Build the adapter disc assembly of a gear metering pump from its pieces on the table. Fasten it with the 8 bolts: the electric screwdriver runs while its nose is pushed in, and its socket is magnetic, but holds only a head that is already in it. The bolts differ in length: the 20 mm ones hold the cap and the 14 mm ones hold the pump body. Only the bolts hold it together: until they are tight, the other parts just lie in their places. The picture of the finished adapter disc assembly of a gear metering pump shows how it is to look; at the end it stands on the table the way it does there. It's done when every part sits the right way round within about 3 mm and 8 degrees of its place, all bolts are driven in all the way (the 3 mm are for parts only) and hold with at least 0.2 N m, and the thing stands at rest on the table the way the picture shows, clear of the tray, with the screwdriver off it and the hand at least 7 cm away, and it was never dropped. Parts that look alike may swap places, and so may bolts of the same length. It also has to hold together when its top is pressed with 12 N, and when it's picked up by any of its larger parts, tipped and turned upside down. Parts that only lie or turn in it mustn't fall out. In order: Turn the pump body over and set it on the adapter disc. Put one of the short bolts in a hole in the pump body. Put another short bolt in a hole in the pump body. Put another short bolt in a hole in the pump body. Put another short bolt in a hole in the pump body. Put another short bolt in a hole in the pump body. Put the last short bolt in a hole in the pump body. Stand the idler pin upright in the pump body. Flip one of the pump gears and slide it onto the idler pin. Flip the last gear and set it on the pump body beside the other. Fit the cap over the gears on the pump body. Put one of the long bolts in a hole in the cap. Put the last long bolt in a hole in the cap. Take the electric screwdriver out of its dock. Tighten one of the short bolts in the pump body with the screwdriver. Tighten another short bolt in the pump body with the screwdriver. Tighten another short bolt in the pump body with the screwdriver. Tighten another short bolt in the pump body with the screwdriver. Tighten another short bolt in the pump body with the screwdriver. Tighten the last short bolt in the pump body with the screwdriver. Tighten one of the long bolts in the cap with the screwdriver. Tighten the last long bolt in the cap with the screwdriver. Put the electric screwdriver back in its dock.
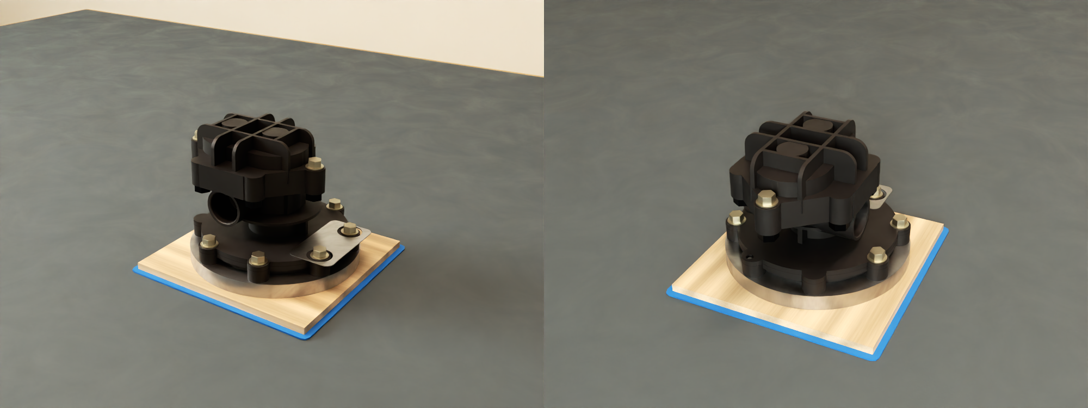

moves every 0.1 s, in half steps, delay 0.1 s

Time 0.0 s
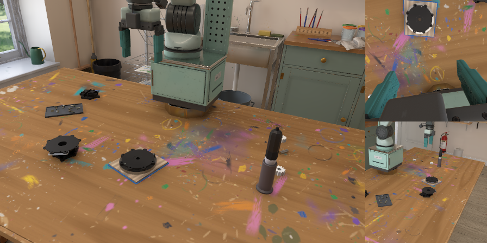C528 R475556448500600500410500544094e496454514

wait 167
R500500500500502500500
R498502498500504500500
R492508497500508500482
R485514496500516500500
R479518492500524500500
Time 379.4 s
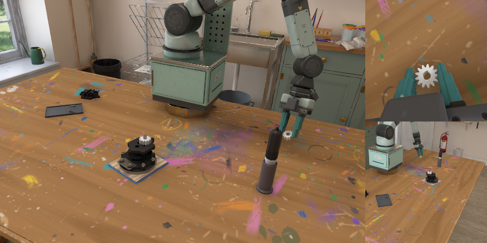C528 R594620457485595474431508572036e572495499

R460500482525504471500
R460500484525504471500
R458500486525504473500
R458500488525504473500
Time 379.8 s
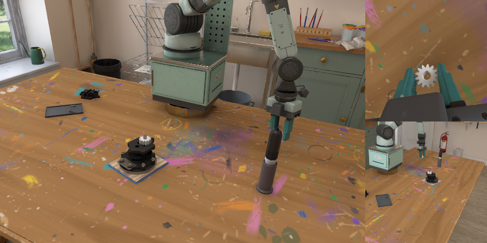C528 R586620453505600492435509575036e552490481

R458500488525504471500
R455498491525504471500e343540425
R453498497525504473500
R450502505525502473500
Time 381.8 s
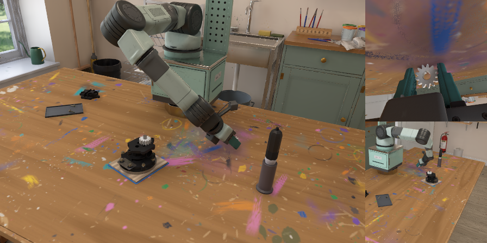C528 R551632463559571540444500583036e461535460

hold
hold
hold
hold
hold
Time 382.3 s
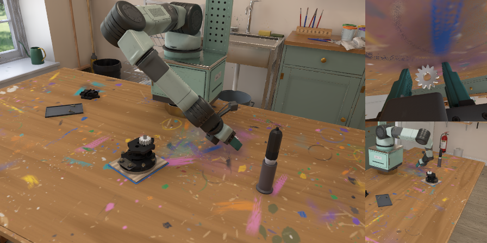C528 R551633463559571540444500583050e461535460

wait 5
Re494506503
Re487516507
Re483520508
R500500500498500502500
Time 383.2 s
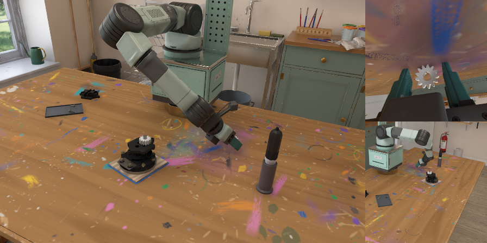C528 R551633463559571540444500583050e460537461

R500500500496500504500
R500498500493500511500
R500498500490500515500
R500498502486500522500
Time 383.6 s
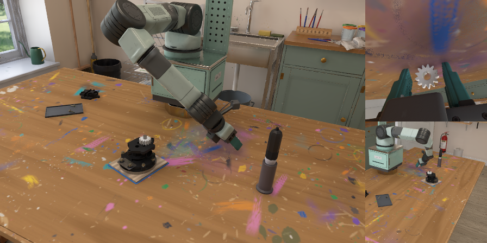C528 R551632463555575537444500583050e462534460

R502496502483500528500
R502496500481500530500
R502496500481500528500
R502498502481500528500
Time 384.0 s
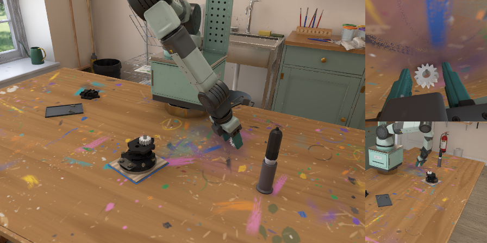C528 R551632463538589526444500583050e480515456

R502498502479500530500
R500498500479500530500
R502498500481498528500
R502500502481498530500
